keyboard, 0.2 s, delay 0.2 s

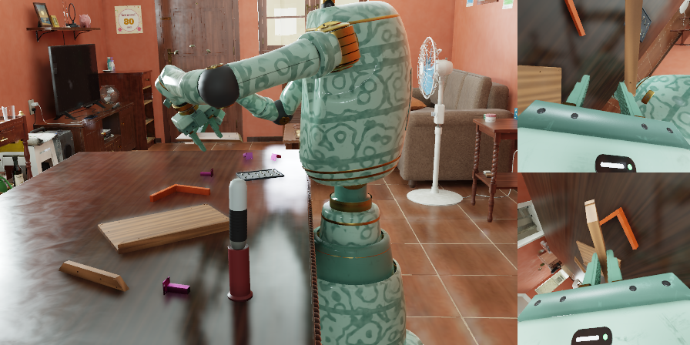R -209 309 1644, -40 75 -52, 58 65 49, 12. L -146 293 1481, 39 83 40, 75 -54 39, 50. Base. Camera 483, -1 26 97, 100 3 0

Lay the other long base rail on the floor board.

R> d1 r5 s16 q5 j3 x12 L> d8 r14 w4 i1 q9 l5
